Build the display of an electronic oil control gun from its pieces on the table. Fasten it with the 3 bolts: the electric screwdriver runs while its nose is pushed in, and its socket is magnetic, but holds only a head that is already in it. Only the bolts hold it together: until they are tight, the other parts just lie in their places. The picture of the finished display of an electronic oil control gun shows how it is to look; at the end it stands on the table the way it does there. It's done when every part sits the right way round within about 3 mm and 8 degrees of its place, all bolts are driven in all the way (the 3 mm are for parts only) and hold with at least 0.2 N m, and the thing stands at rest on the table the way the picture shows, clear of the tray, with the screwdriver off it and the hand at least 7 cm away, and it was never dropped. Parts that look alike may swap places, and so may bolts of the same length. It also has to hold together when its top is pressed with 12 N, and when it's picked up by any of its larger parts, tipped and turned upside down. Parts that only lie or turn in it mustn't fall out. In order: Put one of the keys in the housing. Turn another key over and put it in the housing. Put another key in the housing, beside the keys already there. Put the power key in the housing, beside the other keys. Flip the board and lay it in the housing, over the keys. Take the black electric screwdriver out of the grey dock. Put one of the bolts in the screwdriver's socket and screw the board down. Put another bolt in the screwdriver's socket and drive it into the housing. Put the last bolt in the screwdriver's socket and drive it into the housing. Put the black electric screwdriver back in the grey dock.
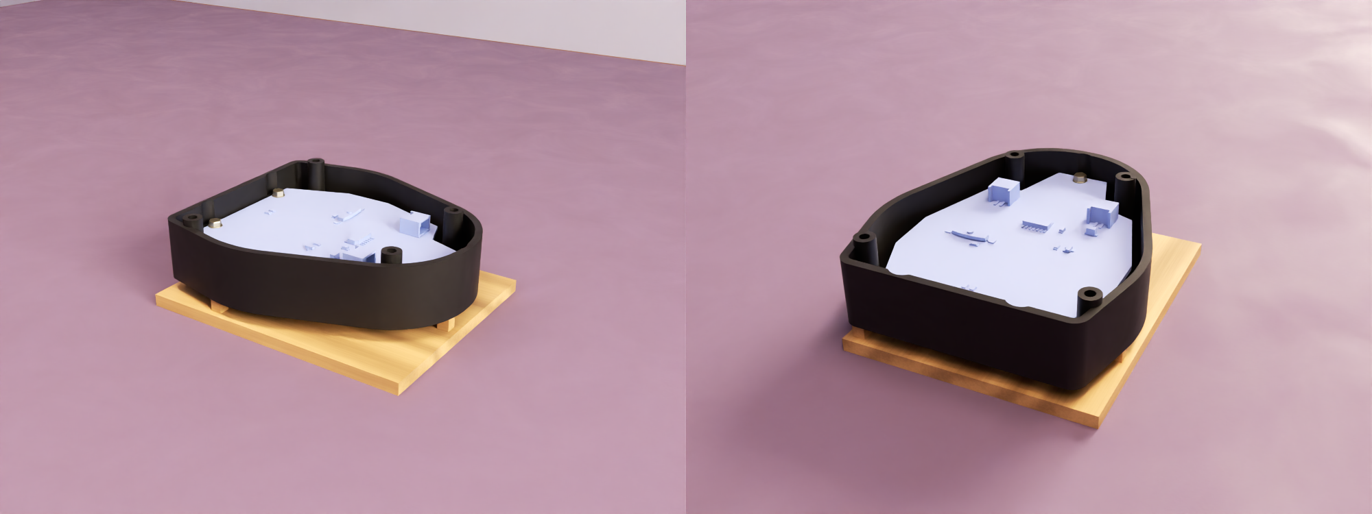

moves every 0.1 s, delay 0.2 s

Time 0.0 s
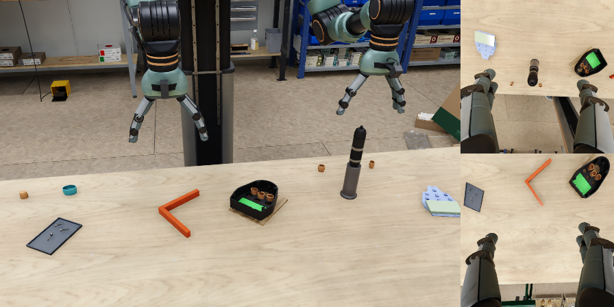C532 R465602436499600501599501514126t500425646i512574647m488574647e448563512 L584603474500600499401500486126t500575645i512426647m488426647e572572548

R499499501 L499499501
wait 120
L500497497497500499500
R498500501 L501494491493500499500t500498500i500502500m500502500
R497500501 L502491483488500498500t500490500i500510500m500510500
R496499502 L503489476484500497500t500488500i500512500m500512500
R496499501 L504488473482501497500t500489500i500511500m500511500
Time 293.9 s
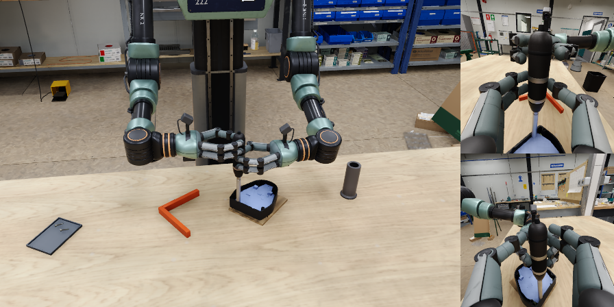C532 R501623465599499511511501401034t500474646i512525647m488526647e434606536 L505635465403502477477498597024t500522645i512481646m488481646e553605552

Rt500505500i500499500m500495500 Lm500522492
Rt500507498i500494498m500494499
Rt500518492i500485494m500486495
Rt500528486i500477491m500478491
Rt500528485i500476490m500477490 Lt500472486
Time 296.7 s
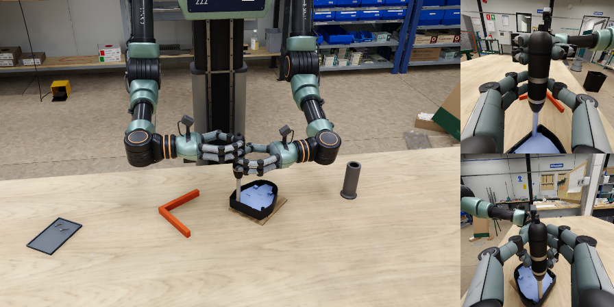C532 R502624465599498510510501401025t500480645i512521646m488522646e435605535 L505636465403502477477499597024t500522644i512481646m488481646e553605551

R499504501 L500503501
hold
R499504500
hold
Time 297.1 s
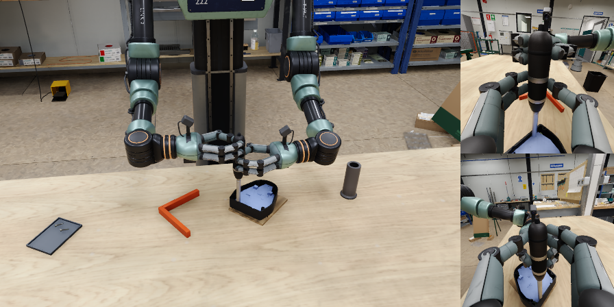C532 R502624465599498510510501401025t500480645i512522646m488522646e435605535 L505636465403501477477499597024t500522644i512481646m488481646e553605551

R500505501
L501503502
hold
R499504501
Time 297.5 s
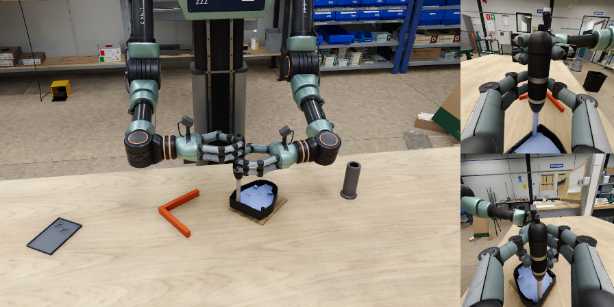C532 R502624465599498510510501401025t500480645i512521646m488522646e435605535 L505636465403502477477499597024t500522644i512481646m488481646e553605551

hold
hold
R499504501 L500503502
hold
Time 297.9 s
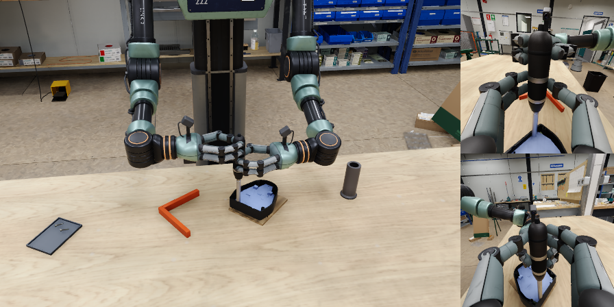C532 R502625465599498510510501401025t500480645i512521646m488522646e435605535 L505636465403502477477499597024t500522644i512481646m488481646e553605551

R499505501
hold
hold
hold
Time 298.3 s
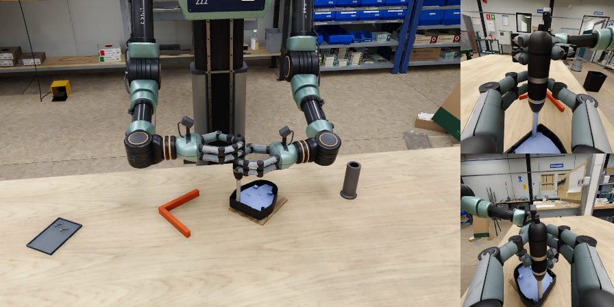C532 R502625465599498510510501401025t500480645i512521646m488522646e435605535 L505637465403502477477499597024t500521644i512481646m488481646e553605551

Rt500527487 L501503502
hold
hold
hold
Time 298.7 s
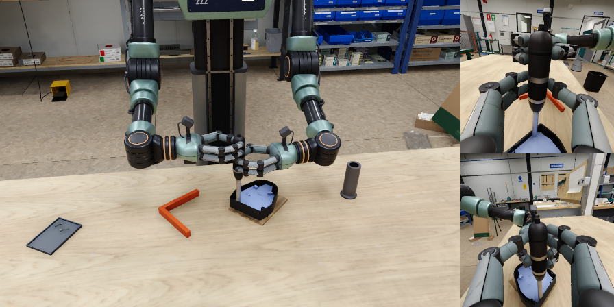C532 R502625465599498511511501401025t500480645i512522647m488522647e435605535 L505637465403501477477499597024t500522645i512481646m488481646e553605551

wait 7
L500503502
hold
Lm500521492
hold
hold
R500503500 L501502502
R500500500 L501500502
R500498500 L501498502
R499496501 L501496502
R499496501 L500496503
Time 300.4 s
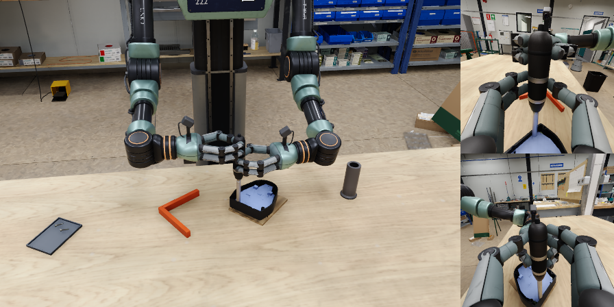C532 R502625465599499510510501401025t500480645i512522647m488522647e435605535 L505636465403502477477498597024t500522645i512481646m488481646e553605551

hold
Lt500484494i500512496m500512496
L501499502t500499500i500502500m500502500
Lt500502500i500499500m500499500
Lt500503500i500498500m500498500
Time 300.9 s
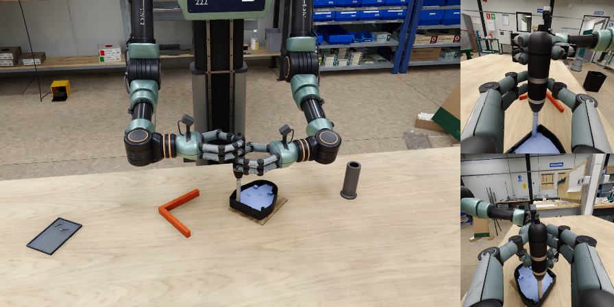C532 R502624465599499510510502401025t500480645i512521647m488522647e434606536 L505636465403502477477498597024t500522645i512480646m488480646e553605552

Lt500503499i500497499m500497499
Lt500506500i500494500m500493500
Lt500504501i500493500m500493500
Lt500503501i500495500m500495500
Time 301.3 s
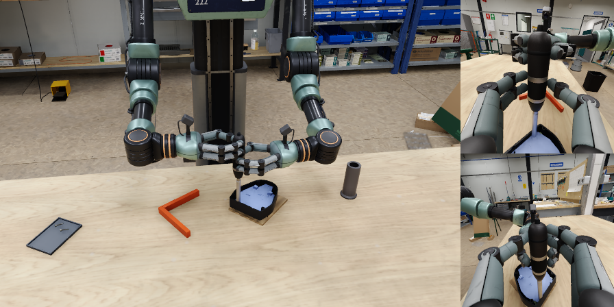C532 R502624465599499510510502401025t500480645i512521647m488522647e434606536 L505635465403502477477498597031t500525645i512477646m488477647e553605552

Lm500498500
Lt500501500
hold
hold
Rm500475489
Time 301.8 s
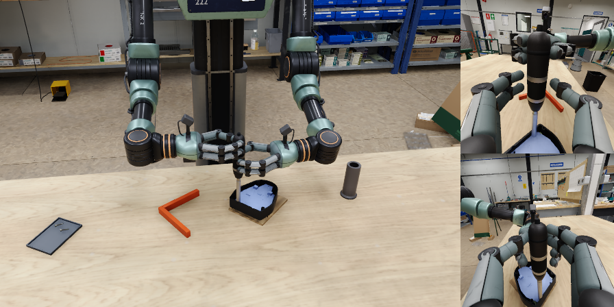C532 R502624465599499511511502401025t500480645i512521647m488522647e434606536 L505636465403502477477498597042t500530646i512471646m488471647e553605552

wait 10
L502499501499500501500
hold
hold
Lt500498500i500501500m500502500
Lt500495500i500504500m500505500
Lt500495500m500505500
Rt500527488 Lt500495500i500504500m500505500
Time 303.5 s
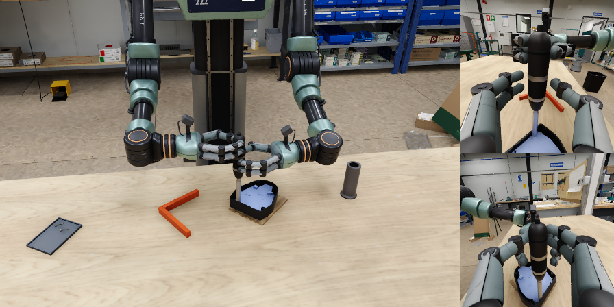C532 R502624465599499511511502401025t500480645i512521647m488522647e434606536 L506636465403501477477499597041t500530646i512471646m488471647e553605552

Lt500495500i500504500m500505500
Lt500495500i500504500m500505500
Lt500500499i500504500m500505500
Lt500501500i500504501m500500499
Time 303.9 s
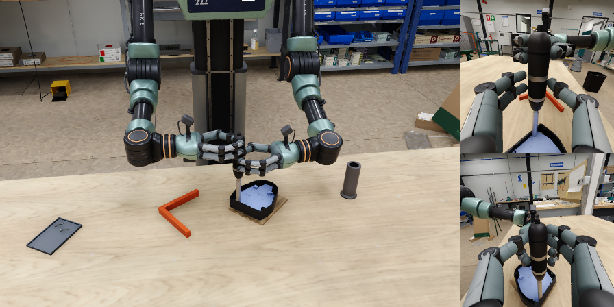C532 R502624465599499511511502401025t500480645i512521647m488522647e434606536 L506636465403501477477499597030t500524646i512476646m488477647e553605552

Lt500491497i500505499m500506498
Lt500478492i500512496m500514495
Lt500469486i500520492m500522492
Lt500470486i500521491m500523491
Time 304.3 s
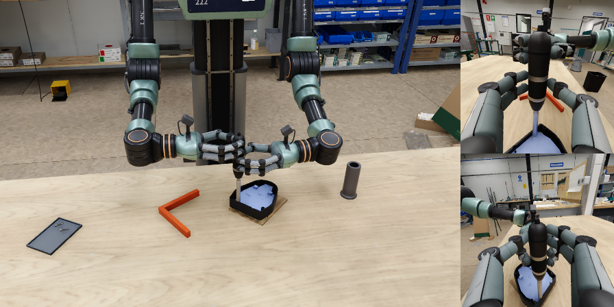C532 R502624465599499511511502401025t500480645i512521647m488521646e434606536 L506636465403501477477499597027t500523645i512478647m488479646e553605552

Lm500524491
hold
hold
Lm500523491
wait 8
Li500521491
hold
hold
hold
Rt500522491i500480493m500480492
Rt500509497i500492498m500492498
Rt500499500i500501500m500501500
Rt500498500i500502500m500502500
Rt500497500i500503500m500503500
Rt500496500i500503500m500503500
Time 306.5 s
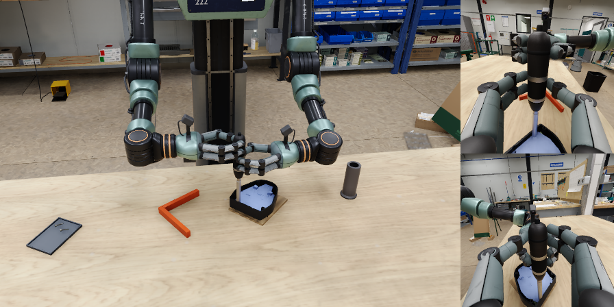C532 R502624465599499511511502401028t500478645i512523647m488523647e434606536 L506636465403501477477499597025t500521645i512479646m488479646e553605552

Rt500489500i500510500m500510500
Rt500489500
hold
hold
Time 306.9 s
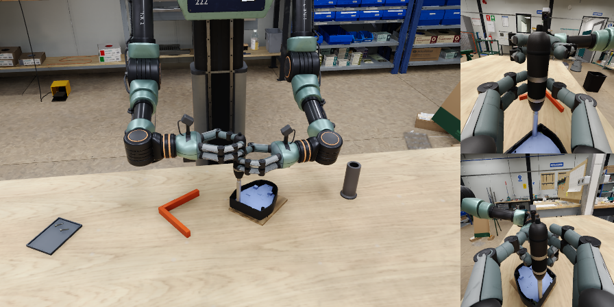C532 R502624465599499511511502401042t500470645i512530647m488530647e434606536 L506636465403501477477499597025t500521645i512479646m488479646e553605552

R499499501
R492499501
R483500500
R475500499
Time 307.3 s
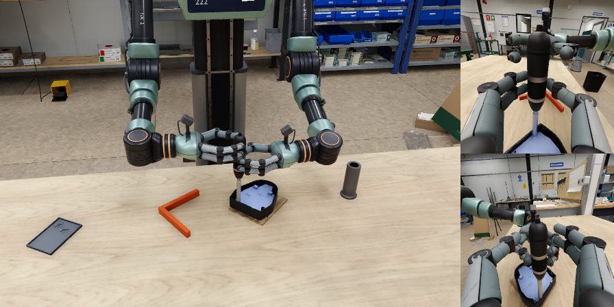C532 R501624465599499511511502401052t500465645i512534647m488534647e434606535 L506636465403501477477499597025t500521645i512479646m488479646e553605552

R468500497
R459498495
R452497494
R450498496 Li500522491
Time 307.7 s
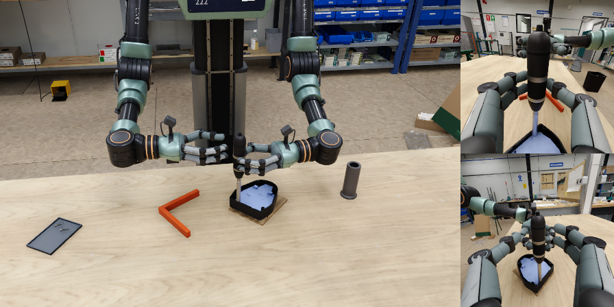C532 R489624463599499510510502401052t500465645i512534647m488534647e428605535 L506636465403501477477499597025t500521645i512479646m488479646e553605552

R453499498
R464500499
R476500499
R489500500
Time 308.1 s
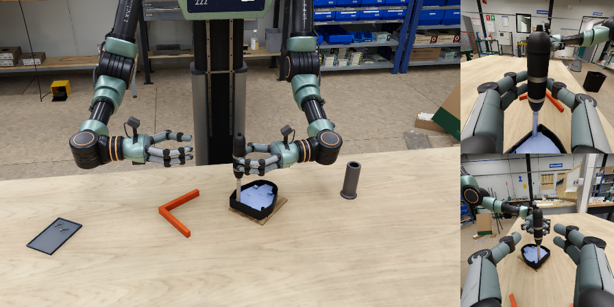C532 R469624461599499510510502401052t500465645i512534647m488534647e415602532 L506636465403501477477499597024t500521645i512479646m488479646e553605552

R497499501
hold
hold
hold
hold
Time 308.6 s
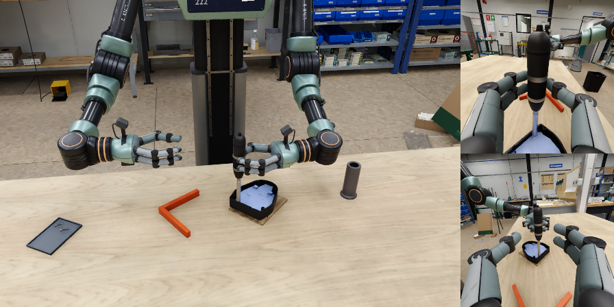C532 R464624461599499511511502401052t500465645i512534647m488534647e412600531 L506636465403501477477499597024t500521645i512479646m488479646e553605552

L500498504498500500500
L499498508494500499500t500472487
L498499512491500499500
L498499513490500499500
L498500513490500498500
L498500513490500498500
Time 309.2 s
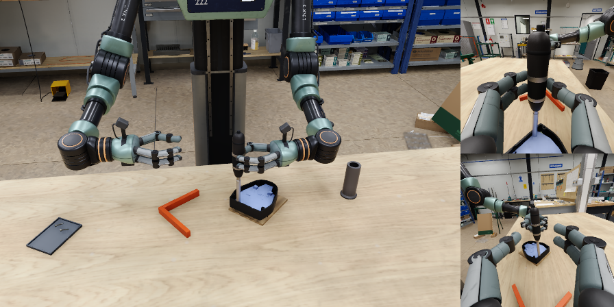C532 R464624461599499511511502401052t500465645i512534647m488534647e412600531 L505636468403501477477506597025t500521645i512479646m488479646e553606555

L497501513489500499500
L498502514489500499500
L498503515489500499500
L499504514490500498500
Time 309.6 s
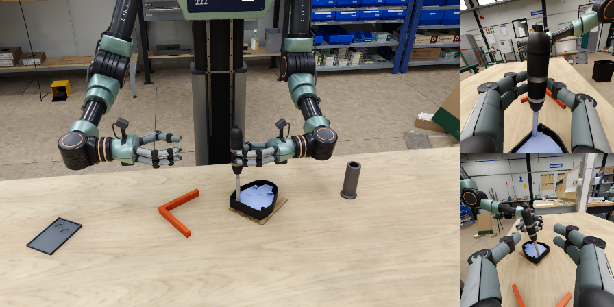C532 R464624461599499511511502401052t500465645i512534647m488534647e412600531 L504636473403500477477522595025t500521645i512479646m488479646e552608560

L499504512491500498500
L499503509491500499500
L499501507494500500500
L500498503497500500500
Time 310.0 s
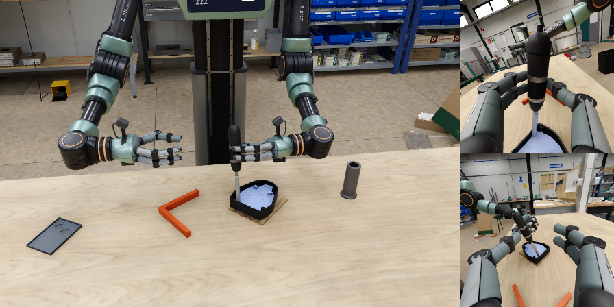C532 R464624461599499511511502401052t500465645i512534647m488534647e412600531 L503638478403499477478536591024t500521645i512479646m488479646e551609565

L501494502
L501492502
L500493502500500500500
L500496502
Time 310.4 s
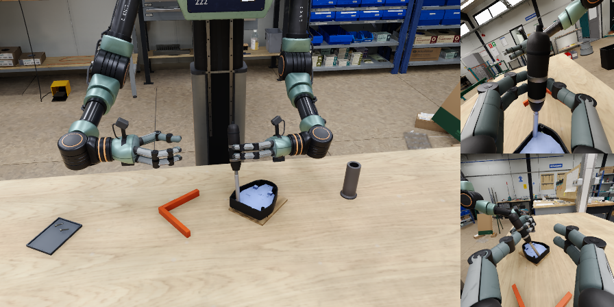C532 R464624461599499511511502401052t500465645i512534647m488534647e412600531 L503638480403498477478541588024t500521645i512479646m488479646e550609567

hold
hold
hold
hold
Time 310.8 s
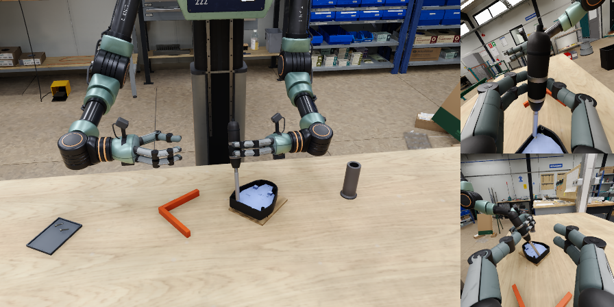C532 R464624461599499511511502401052t500465645i512534647m488534647e412600531 L503636480403498477478541588024t500521645i512479646m488479646e550610568

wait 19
Li500522490
hold
hold
Li500522491
hold
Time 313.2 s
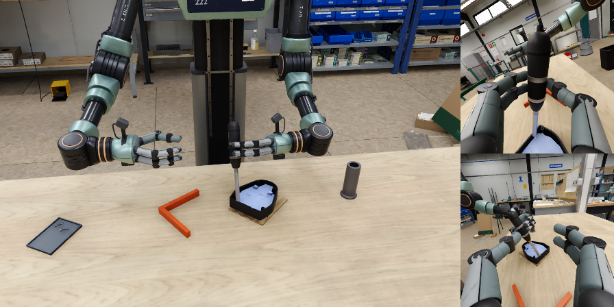C532 R464624461599499511511502401052t500465645i512534647m488534647e412600531 L503636480403498477478541588024t500521645i512479646m488479646e550610568

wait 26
Rt500494502i500506501m500505501
Rt500481504i500518503m500518503
Rt500470503i500527502m500527502
Rt500468498i500533498m500533498
Rm500524497
Rt500488497
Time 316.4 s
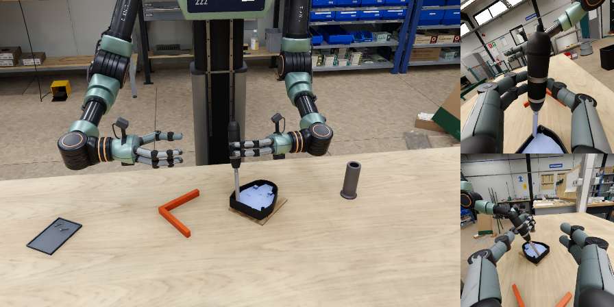C532 R464624461599499511511502401086t500447649i512550650m488550650e412600531 L503636480403498477478541588024t500521645i512479646m488479646e550610568

hold
hold
hold
hold
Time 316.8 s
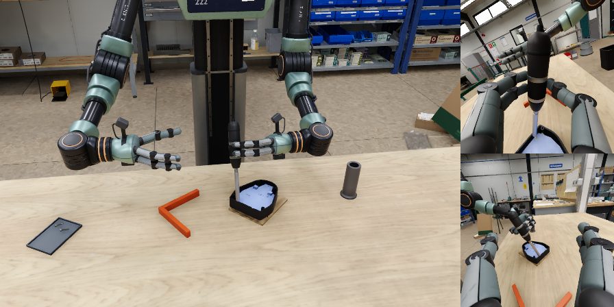C532 R464624461599499511511502401126t500425646i512573647m488574647e412600531 L503636480403498477478541588024t500521645i512479646m488479646e550610568

hold
hold
hold
hold
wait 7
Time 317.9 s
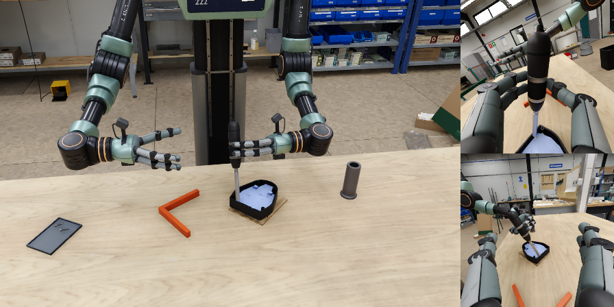C532 R464624461599499511511502401126t500424646i512573647m488574647e412600531 L503636480403498477478541588024t500521645i512479646m488479646e550610568

hold
R500500501498500501500 L500498501
R497502500494498503500 L500496501
R493506499489497505500 L500494502
R489509498483496508500 L500493503
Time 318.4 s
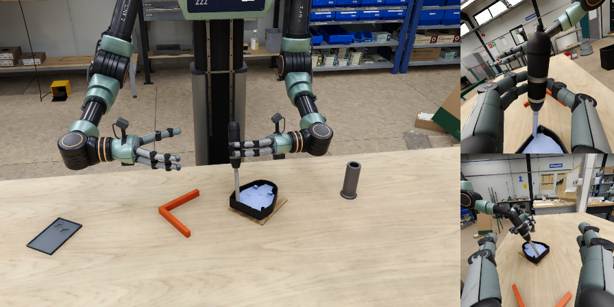C532 R464624461599500511511501401126t500424646i512573647m488574647e412600531 L503636480403498477478541588024t500521645i512479646m488479646e550610568

R486512497478495511500t500506500i500495500m500494500 L500493503
R484514497475494512500t500513500i500489500m500488500 L500491502
R485516498475493512500t500511499i500489499 L501490502
R485515497475492512500t500509499i500490499m500490499 L501490501501500500500
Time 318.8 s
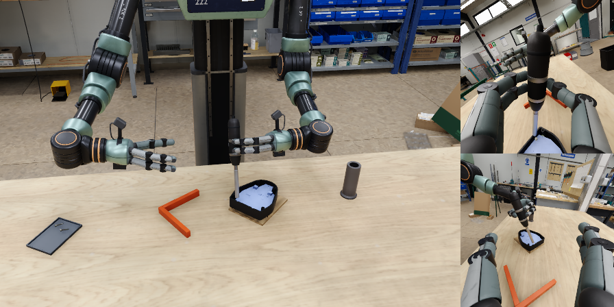C532 R460629460598514515517479404126t500426646i512572647m488573647e410598527 L503634481403498477478541588024t500521645i512479646m488479646e550610569

R484514496475491512500t500507499i500489499m500490499 L500491499502500501500
R484514496476489512500t500506500i500488500m500489500 L500491497504500501500
R485514496477488512500t500506500i500487500m500488500 L501491495505500501500
R485513496477487512500t500506500i500487496m500488498 L502491493506500501500
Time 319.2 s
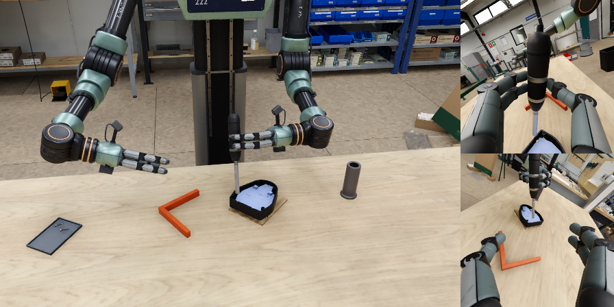C532 R452636458592536517534450420101t500440646i512558646m488558647e408596525 L503630480403498477478540589024t500521645i512479646m488479646e550610570

R484512496477486512500t500507500i500487491m500488494 L502491492506500501500
R485512495478485512500t500508500i500486485m500487488 L502491492506500501500
R487513495479484512500t500509498i500489488m500488486 L502492493506500501500
R487514495479482512500t500509495i500490493m500489490 L502491492506500501500
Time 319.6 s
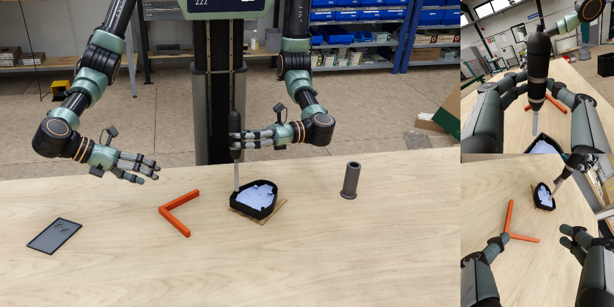C532 R445643455580558517557435450077t500447646i512540642m488543644e407594524 L503627477403499477478531592024t500521645i512479646m488479646e550610568

R486514496480481512500t500510491i500490498m500490495 L502491492506500501500
R486514497482481511500t500511487i500487499m500491498 L502492493507500501500
R486514497483480511500t500511489i500488500m500487500 L502492494507500502500
R486515497484479512500t500509493i500489500m500488500 L503491493506500502500
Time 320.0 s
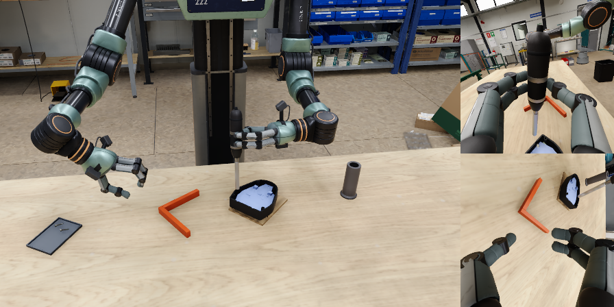C532 R438650452564575516577437488051t500459641i512527631m488528631e408594523 L504624473403500477477522595024t500521645i512479646m488479646e550609564

R486514497485478513500t500507497i500495500m500490500 L503491494506500501500
R485515497486477513500t500506500i500496500 L503492494506500501500
R485515497487477513500t500505500 L502492494505500501500
R486515496488476513500t500511500 L501492495505500501500
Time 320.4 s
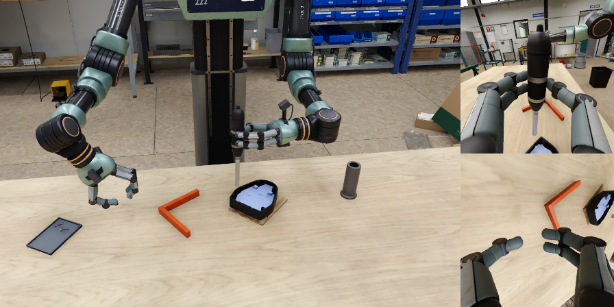C532 R431657450546588513584453526026t500471629i512514631m488515631e410595522 L505621470403500477477512597024t500521645i512479646m488479646e551608561

R487514496489475513500t500503499i500499499m500499499 L500493496504500500500
R487514497490475513500t500507497i500495498m500495498 L501494496504500500500
R487514499491476513500t500510494i500491495m500491495 L502495496503500501500
R487513499492477512500t500514493i500489494m500489494 L502496498502500501500
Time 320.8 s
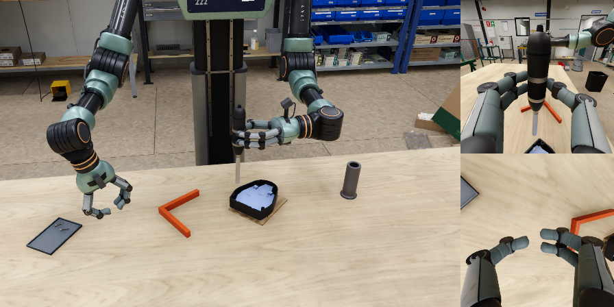C532 R425664448524597509575476562015t500480630i512512631m488512630e414596522 L505618467403501477477505597024t500521645i512479646m488479646e551608559

R488513498493478511500t500510495i500493496m500493496 L501496498502500500500
R491509498495484509500t500496505i500507504m500507504 L500496499502500500500
R495506499497490506500t500496505 L500496499
R498502500t500496505
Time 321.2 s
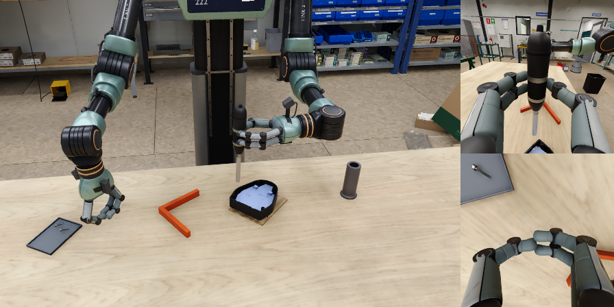C532 R419670446504600503551495586000t500492623i512502625m488502625e417598524 L506617465403501477477500597024t500521645i512479646m488479646e552607557

R499499501499499501500
R500498501
hold
hold
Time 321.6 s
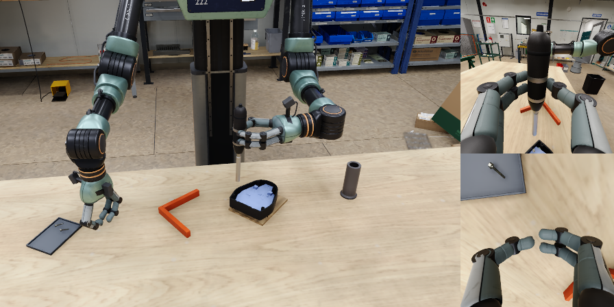C532 R417672446499600500543500590006t500487629i512511630m488511630e418599525 L506617465403501477477499597024t500521645i512479646m488479646e552607557

B500496500
B500483500
B500467501
B500458501
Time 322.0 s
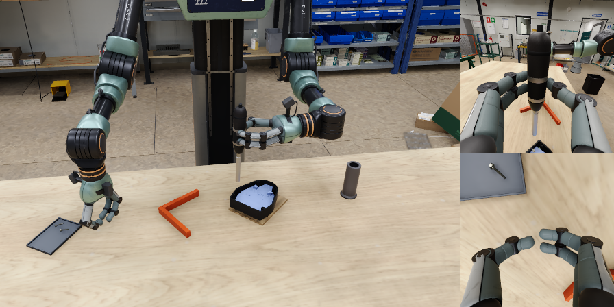C532 R417672446499600500543501590007t500487629i512511630m488511630e418599525 L505617465403501477477500597024t500521645i512479646m488479646e551607557

B500458501
B500466500
B500482500
hold
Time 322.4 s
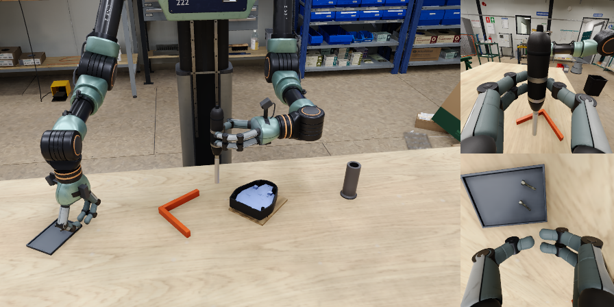C532 R401672443499600500543501590007t500487629i512511630m488511630e402599522 L489617462403501477477500597024t500521645i512479646m488479646e536607554

hold
hold
hold
hold
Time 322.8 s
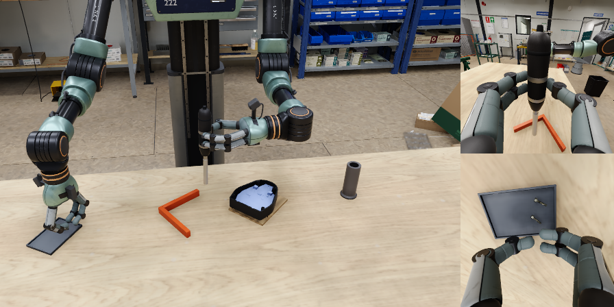C532 R398672442499600500543501590007t500487629i512511630m488511630e398599522 L486617462403501477477500597024t500521645i512479646m488479646e532607554

hold
hold
hold
hold
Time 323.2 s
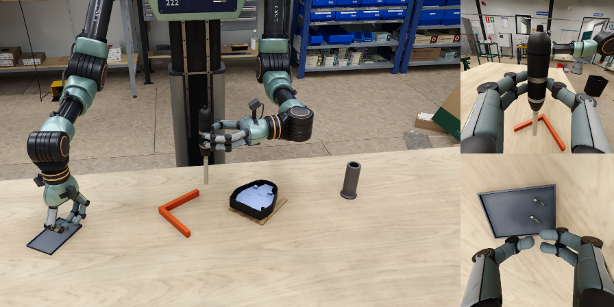C532 R397672442499600500543501590007t500487629i512511630m488511630e398599522 L485617462403501477477500597024t500521645i512479646m488479646e531607554

hold
hold
hold
hold
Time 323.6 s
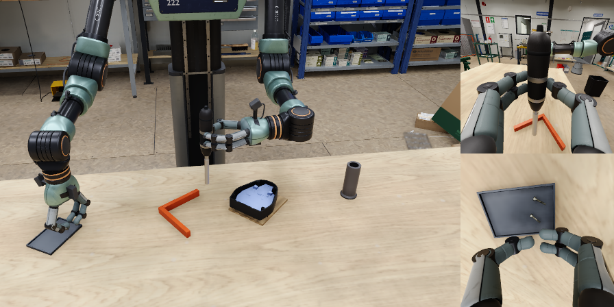C532 R397672442499600500543501590007t500487629i512511630m488511630e398599522 L486617462403501477477500597024t500521645i512479646m488479646e531607554

hold
hold
hold
hold
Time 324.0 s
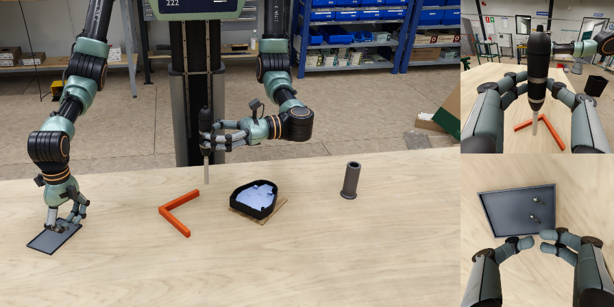C532 R397672442499600500543501590007t500487629i512511630m488511630e398599522 L485617462403501477477500597024t500521645i512479646m488479646e531607554

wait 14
R499500502
R496504504500498500500 Lt500473488
R493508506500497500500
R492510507500497500500
R494509506
